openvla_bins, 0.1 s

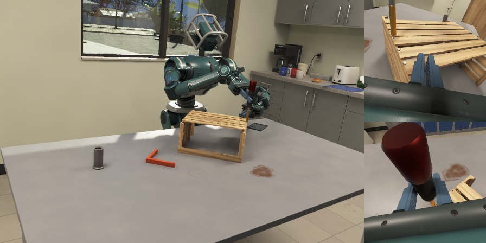R 342 -108 1599, 57 70 -43, -69 12 -71, 29. L 321 -33 1732, -70 34 -63, -72 -24 66, 6. Base. Camera 589, 8 -96 -28

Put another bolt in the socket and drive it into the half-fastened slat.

128 128 128 128 128 128 0 128 129 129 128 128 128 18 128 128 128
